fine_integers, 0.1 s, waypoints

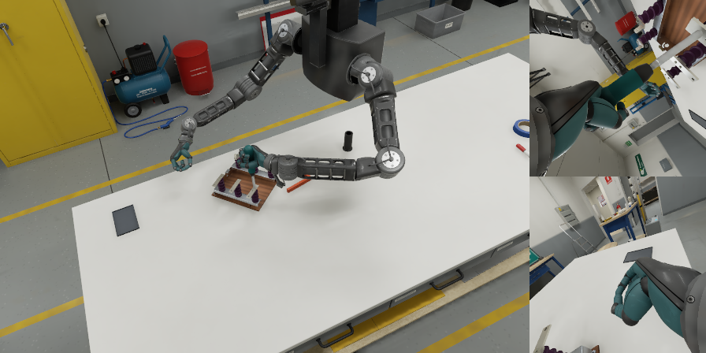R 705 -186 113, 9 85 -52, 99 -14 -5, 0, tips 18 39 106, 19 50 107, 7 44 70, -10 40 62. L 588 75 293, 87 -50 -5, 50 87 4, 0, tips 36 -63 103, 20 -36 69, 5 -35 69, -9 -32 62. Base. Camera 1079 1096 1340, -36 -60 -71, -81 59 -8
70542,-18607,11316,-17370,-14659,-9230,0,1758,3908,10588,1936,5016,10739,673,4362,6964,-971,4041,6242,58819,7488,29263,4513,15653,-3705,0,3569,-6321,10308,1983,-3628,6930,546,-3514,6862,-935,-3243,6231,0,0,0

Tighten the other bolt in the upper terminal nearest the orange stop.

70558,-18591,11338,-17477,-14742,-9131,0,1839,3972,10512,1950,4832,10595,667,4375,6992,-973,4040,6252,58756,7769,29593,4266,15719,-3412,0,3426,-6542,10217,2145,-4421,5711,454,-4620,5962,-1025,-4146,5413,1,1,-3
